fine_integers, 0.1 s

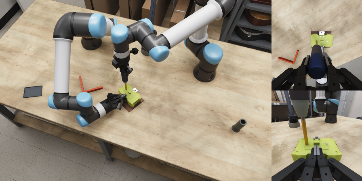R 454 -12 84, -84 49 -21, 50 86 0, 0. L 396 -16 269, -1 1 -100, 50 87 1, 35. Camera 1011 281 1221, -47 -18 -86, -34 94 -1
45384,-1222,8415,-4687,-17398,-3779,0,39594,-1630,26854,-8091,-30261,-162,3471

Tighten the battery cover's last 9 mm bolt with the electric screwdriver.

45372,-1240,8039,-4702,-17490,-3758,0,39594,-1625,27354,-8104,-30273,-105,2491
